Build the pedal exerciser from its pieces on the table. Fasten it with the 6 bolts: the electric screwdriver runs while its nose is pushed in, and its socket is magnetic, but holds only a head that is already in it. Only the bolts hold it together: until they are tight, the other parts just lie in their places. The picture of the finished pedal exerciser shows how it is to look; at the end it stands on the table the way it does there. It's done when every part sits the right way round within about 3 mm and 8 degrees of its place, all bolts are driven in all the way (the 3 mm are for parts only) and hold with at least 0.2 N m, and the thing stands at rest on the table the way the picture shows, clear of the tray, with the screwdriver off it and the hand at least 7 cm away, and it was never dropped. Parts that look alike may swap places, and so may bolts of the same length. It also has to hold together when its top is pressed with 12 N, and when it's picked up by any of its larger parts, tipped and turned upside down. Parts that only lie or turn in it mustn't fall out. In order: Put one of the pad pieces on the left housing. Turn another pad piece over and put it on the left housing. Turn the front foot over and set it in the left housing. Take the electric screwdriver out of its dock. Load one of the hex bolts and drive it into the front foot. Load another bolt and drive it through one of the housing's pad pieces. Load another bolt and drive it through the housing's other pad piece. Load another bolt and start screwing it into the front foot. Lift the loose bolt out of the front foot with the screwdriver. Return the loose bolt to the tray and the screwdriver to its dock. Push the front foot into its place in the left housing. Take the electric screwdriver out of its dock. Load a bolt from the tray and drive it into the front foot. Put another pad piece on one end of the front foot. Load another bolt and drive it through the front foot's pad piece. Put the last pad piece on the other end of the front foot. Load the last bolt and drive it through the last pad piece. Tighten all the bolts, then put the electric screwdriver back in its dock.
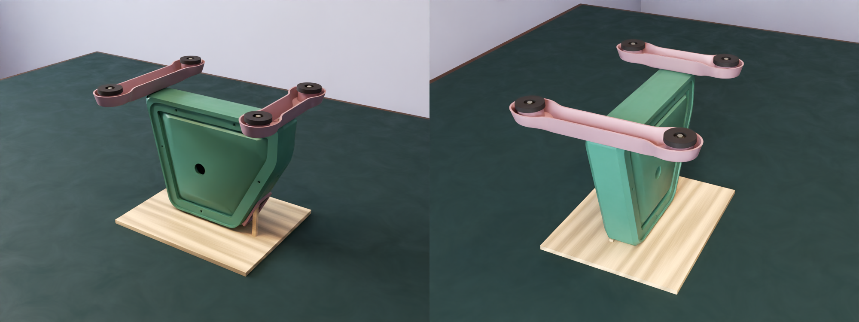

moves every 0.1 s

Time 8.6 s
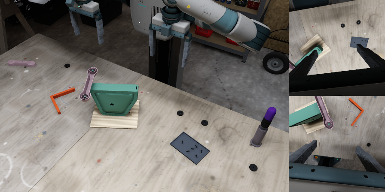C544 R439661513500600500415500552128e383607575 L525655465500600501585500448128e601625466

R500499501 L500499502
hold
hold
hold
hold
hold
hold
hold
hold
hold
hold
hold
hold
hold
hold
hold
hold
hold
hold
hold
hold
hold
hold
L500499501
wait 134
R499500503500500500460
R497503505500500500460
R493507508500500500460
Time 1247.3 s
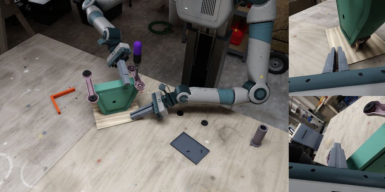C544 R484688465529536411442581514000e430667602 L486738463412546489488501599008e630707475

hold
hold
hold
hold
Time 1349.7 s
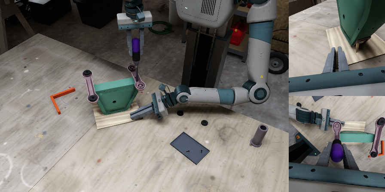C544 R493660482502600498401501484032e430600541 L486738463412546489488501599008e630706475

hold
hold
hold
hold
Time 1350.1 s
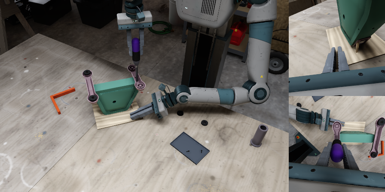C544 R493660482502600498401501484033e430600541 L486738463412546489488501599008e630706475

hold
hold
hold
R498500501504500503500
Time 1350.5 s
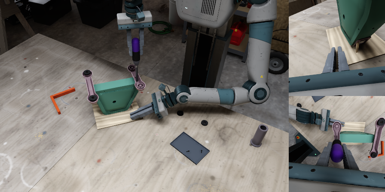C544 R493660482502600497401501484033e430600541 L486738462412546489488501599008e630706475

hold
hold
hold
R498500501
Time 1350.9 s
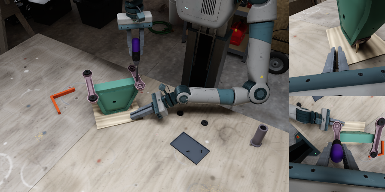C544 R493660482502600498401501483033e430600541 L486738462412546489488501599008e630706475

R498500500503500504500
R499500500504500504500
hold
hold
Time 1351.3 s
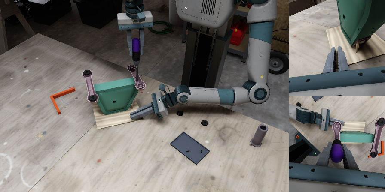C544 R493660482501600498401501483033e431600540 L486738462412546489488501599008e630706475

R498500501503500504500
R498500502500500505500
R498500504496500506500
R499501506496500506500
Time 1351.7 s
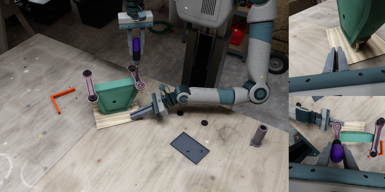C544 R494660483500600496401500483033e430600541 L486738462412546489488501599008e630706475

R499502507
R499505506
R499507504
R499509503
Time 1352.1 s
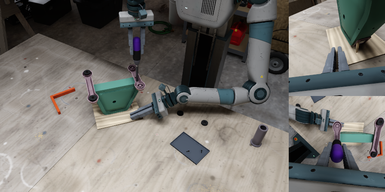C544 R494660484499600493401498483033e429600543 L486738462412546489488501599008e630706475

R499510502
hold
R498508501
hold
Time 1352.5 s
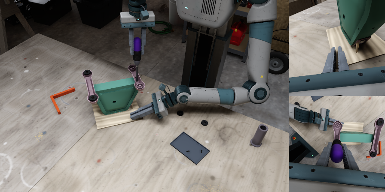C544 R494661484498600493402497482033e430600541 L486738462412546489488501599008e630706475

hold
hold
R497507500
R496503498503502501500
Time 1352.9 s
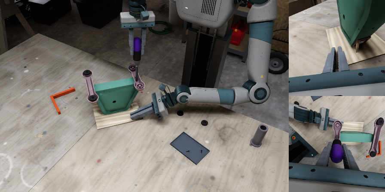C544 R494661484497600494402496482033e430600541 L486738463412546489488501599008e630706475

R496499495504502500500
R496497493506502500500
R497497493506502500500e503496496
R497499494 Le495502499
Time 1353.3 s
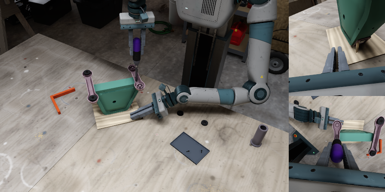C544 R494660483497600499401497483033e432599539 L486738463412546489488501599008e630707475

hold
hold
hold
hold
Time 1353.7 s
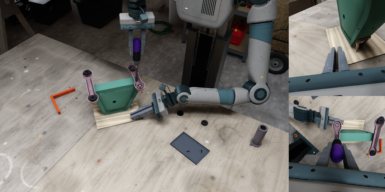C544 R494660482497600500401498484033e432598538 L486738463412546489488501599008e630707475

hold
hold
hold
hold
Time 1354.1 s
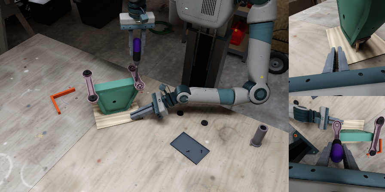C544 R494660482497600500401497484033e432598538 L486738463412546489488501599008e630707475

R497500498501500499500
hold
hold
hold
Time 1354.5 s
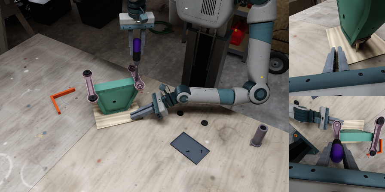C544 R494660482498600500401498484033e432598538 L486738463412546489488501599008e630707475

hold
hold
hold
hold
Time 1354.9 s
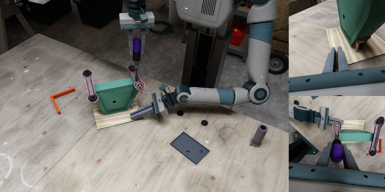C544 R494660482498600500401498484033e432598538 L486738463412546489488501599008e630707475

hold
hold
hold
hold
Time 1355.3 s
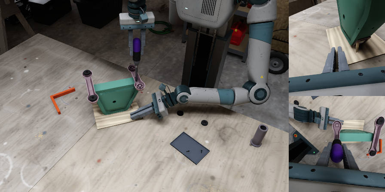C544 R494660482498600500401498484033e432598538 L486738463412546489488501599008e630707475

hold
hold
hold
hold
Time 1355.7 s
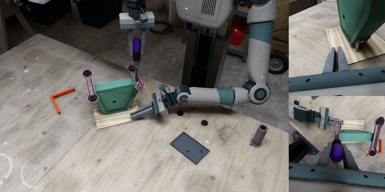C544 R494660482498600500401498484033e432598538 L486738463412546489488501599008e630707475

hold
hold
hold
R497501499500500498500
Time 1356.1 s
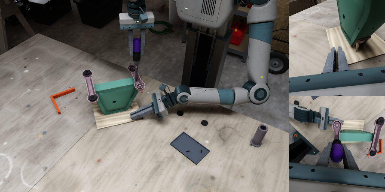C544 R494660482498600500401498484033e432598538 L486738463412546489488501599008e630707475

hold
R498501499500500499500
R499501498500500502500
R501502498500500506500
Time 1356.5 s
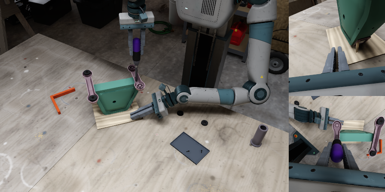C544 R494660482498600499401498484033e432598539 L486738463412546489488501599008e630707475

R504502498
R505503498
R503506498
R501508498501500502500
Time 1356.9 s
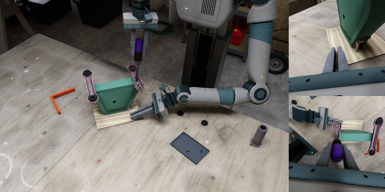C544 R495660482493600499402493484033e434597536 L486738463412546489488501599008e630707475

R499510498
R499511499
R499510499
R499510499
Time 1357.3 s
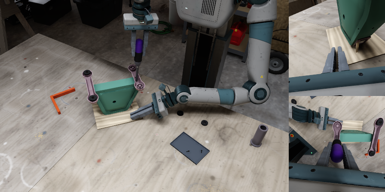C544 R495661482493600499402493482033e434598535 L486738463412546489488501599008e630707475

hold
hold
hold
hold
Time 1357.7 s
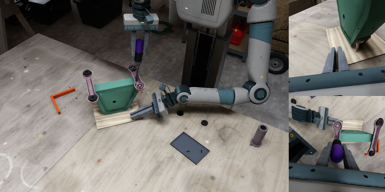C544 R496661482493600499402493482033e434598535 L486738463412546489488501599008e630707475

R497506499500502498500
R495500500500502496500
R493499500500502495500
R492497499500501494500
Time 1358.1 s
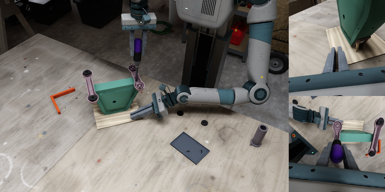C544 R494660482496600500402496483033e433598537 L486738463412546489488501599008e630707475

R493498499
hold
hold
R497500499501500498500
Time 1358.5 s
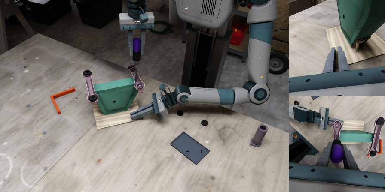C544 R494660482498600499401498483033e432599539 L486738463412546489488501599008e630707475

hold
hold
hold
hold
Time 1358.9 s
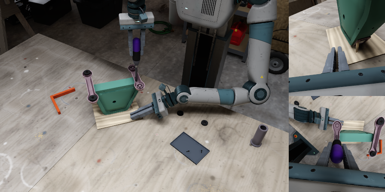C544 R493660482498600499401498483033e432599539 L486738463412546489488501599008e630707475

hold
hold
hold
hold
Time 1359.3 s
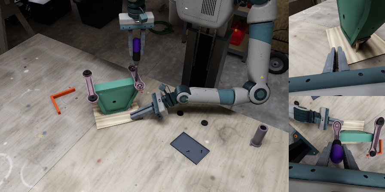C544 R493660482498600499401498483033e432599539 L486738463412546489488501599008e630707475

hold
hold
hold
hold
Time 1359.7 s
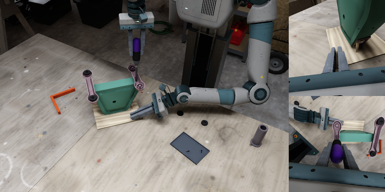C544 R493660482498600499401498483033e432599539 L486738463412546489488501599008e630707475

hold
hold
hold
hold
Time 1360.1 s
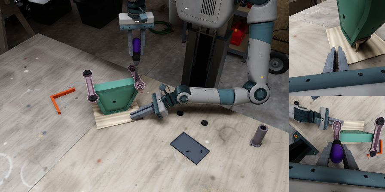C544 R493660482498600499401498483033e432599539 L486738463412546489488501599008e630707475

hold
hold
hold
hold
